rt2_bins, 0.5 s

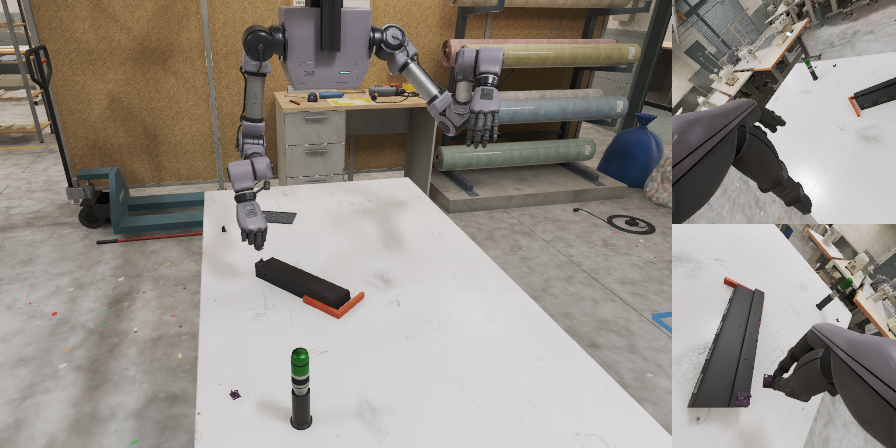R 426 -290 135, -10 -5 -99, 96 27 -11, 0, tips 15 39 124, 21 51 126, 5 44 68, -12 41 61, -27 39 55. L 500 331 460, 0 0 -100, -87 50 0, 96, tips 15 12 123, 26 -105 124, 5 -106 125, -16 -106 122, -40 -102 103. Base. Camera 1671 -357 831, -87 21 -45, 23 97 2

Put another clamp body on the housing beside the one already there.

0 128 128 128 128 128 128 255 128 128 128 128 128 128 128 128 128 128 128 128 128 128 128 128 128 128 128 128 128 0 128 128 128 128 128 128 128 128 128 128 128 128 128 128 128 138 135 136
